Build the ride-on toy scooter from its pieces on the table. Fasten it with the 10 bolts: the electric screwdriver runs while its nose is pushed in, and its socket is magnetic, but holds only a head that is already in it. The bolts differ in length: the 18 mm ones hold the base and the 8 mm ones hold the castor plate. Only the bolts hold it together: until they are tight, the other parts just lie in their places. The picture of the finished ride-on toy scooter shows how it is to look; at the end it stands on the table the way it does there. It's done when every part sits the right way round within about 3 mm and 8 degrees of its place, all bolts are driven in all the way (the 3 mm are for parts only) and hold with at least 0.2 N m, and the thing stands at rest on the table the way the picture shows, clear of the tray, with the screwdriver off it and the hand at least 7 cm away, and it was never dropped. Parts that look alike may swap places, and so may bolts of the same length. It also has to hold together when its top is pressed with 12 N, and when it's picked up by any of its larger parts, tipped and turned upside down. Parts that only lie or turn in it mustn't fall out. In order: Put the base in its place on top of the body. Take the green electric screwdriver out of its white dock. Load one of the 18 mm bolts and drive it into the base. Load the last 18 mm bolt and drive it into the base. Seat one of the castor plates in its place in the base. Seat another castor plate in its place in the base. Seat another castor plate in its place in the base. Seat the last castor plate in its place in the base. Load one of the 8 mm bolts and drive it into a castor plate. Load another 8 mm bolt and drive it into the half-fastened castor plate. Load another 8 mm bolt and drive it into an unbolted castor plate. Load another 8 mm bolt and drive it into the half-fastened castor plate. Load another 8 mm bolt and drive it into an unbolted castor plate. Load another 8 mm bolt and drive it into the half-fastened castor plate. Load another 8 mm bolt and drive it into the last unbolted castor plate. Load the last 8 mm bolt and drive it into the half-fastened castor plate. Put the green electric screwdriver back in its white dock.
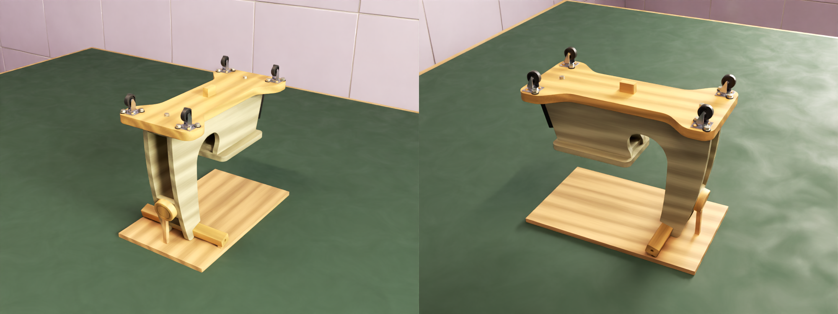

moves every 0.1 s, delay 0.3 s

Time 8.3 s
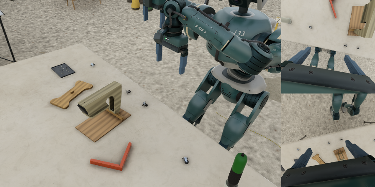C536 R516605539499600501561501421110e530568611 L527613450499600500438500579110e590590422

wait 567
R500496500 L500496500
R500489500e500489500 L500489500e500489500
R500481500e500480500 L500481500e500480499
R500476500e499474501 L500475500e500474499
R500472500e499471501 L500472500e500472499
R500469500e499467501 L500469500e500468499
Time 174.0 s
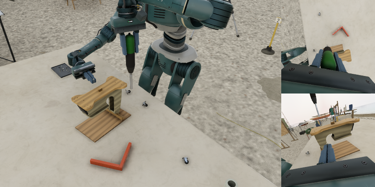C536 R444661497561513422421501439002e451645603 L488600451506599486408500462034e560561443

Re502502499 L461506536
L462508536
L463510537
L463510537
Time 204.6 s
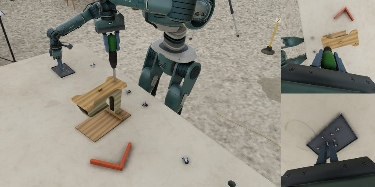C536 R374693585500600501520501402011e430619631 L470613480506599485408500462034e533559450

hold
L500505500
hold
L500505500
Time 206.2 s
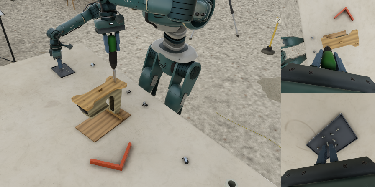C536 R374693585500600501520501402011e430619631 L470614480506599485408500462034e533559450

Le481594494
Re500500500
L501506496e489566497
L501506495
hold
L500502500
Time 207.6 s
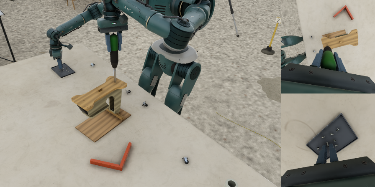C536 R374693585500600501520501402011e430620631 L472613479500599488408495462034e534579446

L513503496503500509500
L513504496503500509500
L512504497503500508500
L510504497503500506500
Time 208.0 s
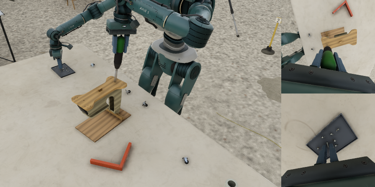C536 R374693585500600501520501402011e430619631 L477613477486599493409484461034e548577442

L508503497502500505500
L506501497502500503500
L503499498
L502496499
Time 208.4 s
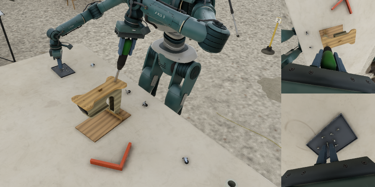C536 R374693585500600501520501402011e430619631 L482614476473596498412474460034e562580440

L502493500
L501493500
hold
hold
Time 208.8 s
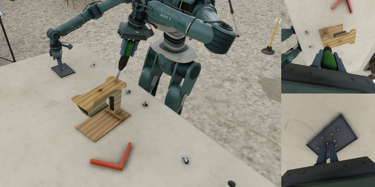C536 R374693585500600501520501402011e430619631 L484615475471596499412473460034e566581440

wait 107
R500501500
R500504500
R501506501
R501506501
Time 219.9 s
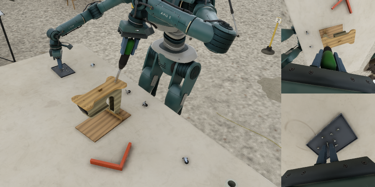C536 R374693585500600501520501402011e430619631 L484613475471596499412473460034e566580440

R500506500
R500506499
R500506500
R500505500
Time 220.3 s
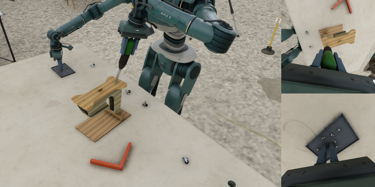C536 R374695585500600501520501402011e430620630 L484613475471596499412473460034e566580440

R500500500
hold
hold
hold
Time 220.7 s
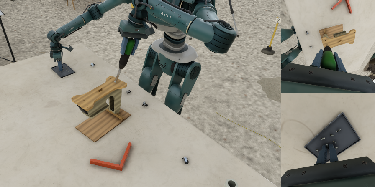C536 R374696585500600501520501402011e430620629 L484613475471596499412473460034e566580440

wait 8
R499501500
R499501499500500500489
hold
hold
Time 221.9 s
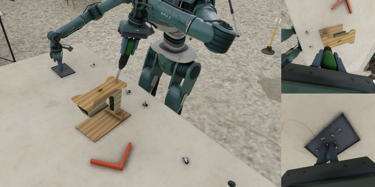C536 R374696585500600501520501402011e430620629 L484613475471596499412473460034e566580440

R500501501
hold
hold
hold
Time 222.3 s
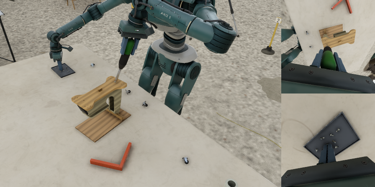C536 R374696584500600501520501402002e430620629 L484613475471596499412473460034e566580440

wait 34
R500498501 L498497501500500499500
R500492501 L495494502499500497500
R503486496498502498500 L490487504497500492500
R511482486493507494500 L482479507495500487500
R520482475489511490500 L475477511494502486500e443469510
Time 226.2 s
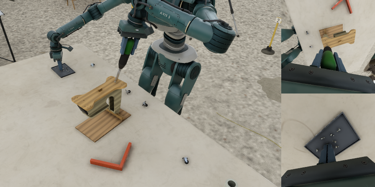C536 R374696585500600501520501402002e430620629 L483613475472596499412474460034e565580440

R529486466487514487500 L470483515494506489500e450464515
R536488460487515485500 L466491518495509492500e455470518
R538488457487515483500 L462500521497511495500
R536486457487515482500 L458504523497512496500
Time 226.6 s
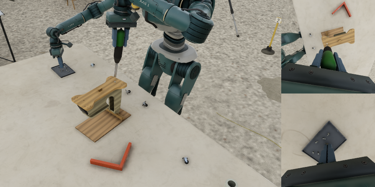C536 R380688577509599489508488401002e430619631 L475605479490599492408488464034e546572442

R536487457488515482500 L456507523497512496500
R535487458489514481500 L457507522498512496500e456497530
R536486459489513480500 L461508519498511496500
R536485459490513479500 L469508514498509497500
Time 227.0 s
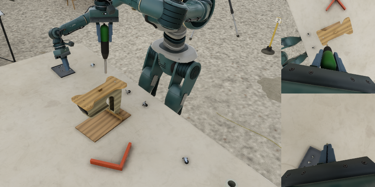C536 R397683556529589464477470407002e433624630 L457606489498599487402495482034e521564455

R535485458491512479500 L481508509499506499500
R534486458491511479500 L491506504500503500500
R534485458491510478500 L498503500
R534484460492509477500e516519481
